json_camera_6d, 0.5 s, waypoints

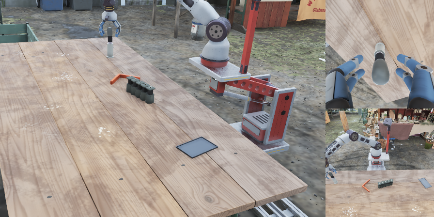R -342 -486 2373, -4 86 51, -100 -7 4, 77, tips 19 -45 147, 18 48 147, -18 47 146, -18 -46 146. Base. Camera 1544, 7 -90 -44
{"arm": {"position": [-0.342, -0.486, 2.373], "rotation": [-0.068, 0.505, -0.861, -0.997, -0.071, 0.037], "gripper": 0.077, "thumb": [0.019, -0.045, 0.147], "index": [0.018, 0.048, 0.147], "middle": [-0.018, 0.047, 0.146], "ring": [-0.018, -0.046, 0.146]}, "base": [0.000, 0.000, 0.000]}

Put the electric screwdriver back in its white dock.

{"arm": {"position": [-0.341, -0.496, 2.368], "rotation": [-0.067, 0.504, -0.861, -0.997, -0.070, 0.037], "gripper": 0.076, "thumb": [0.018, -0.047, 0.146], "index": [0.018, 0.047, 0.147], "middle": [-0.018, 0.046, 0.146], "ring": [-0.018, -0.046, 0.146]}, "base": [0.000, 0.001, 0.000]}
